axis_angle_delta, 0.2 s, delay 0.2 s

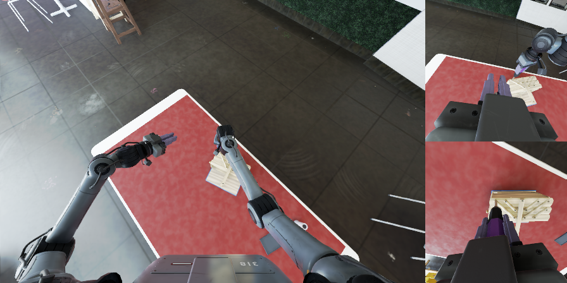R 504 -58 297, -1 1 -100, -28 -96 0, 31. L 481 190 504, 60 -60 -53, -71 -71 0, 13. Base. Head 0 69. Camera 216 0 1125, 36 0 -93, 0 -100 0

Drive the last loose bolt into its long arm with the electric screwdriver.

right position: -0.3 -0.1 -0.5; rotation: -0.45 0.89 -0.07 0.4; gripper: 2.1
left position: 0.0 0.0 0.0
base: 0.0 0.0 0.0
head: 0.1 0.0
